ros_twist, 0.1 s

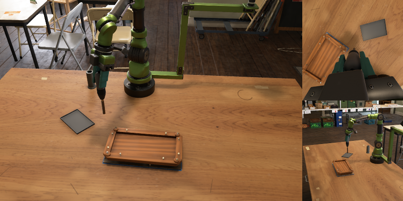R 333 -123 262, 17 -19 -97, -72 -69 1, 36. Camera 1165 121 830, -79 -4 -61, -6 100 1

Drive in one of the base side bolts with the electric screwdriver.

twist: {linear: {x: 0.167, y: 0.101, z: -0.022}, angular: {x: -0.03, y: 0.02, z: 0.57}}
gripper: {position: 0.026}
